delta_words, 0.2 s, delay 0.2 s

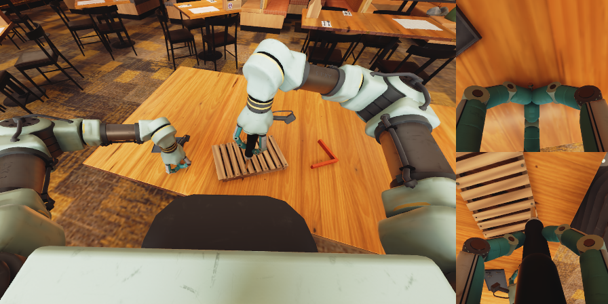R 69 382 303, -3 100 -1, -52 -3 -86, 22, tips 0 -17 145, 23 9 146, -13 9 146. L -218 599 347, 0 100 1, 100 0 -4, 0, tips 0 8 133, 7 -4 133, -7 -4 133. Base. Camera 598, 0 81 59, 100 0 0

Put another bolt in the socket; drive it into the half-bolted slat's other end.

R up 1 tipaway 0 close 15t502517491i470487482m523489485 L left 1 up 11 near 2 tipaway 0t500497497i495503496m504503496 B500500500
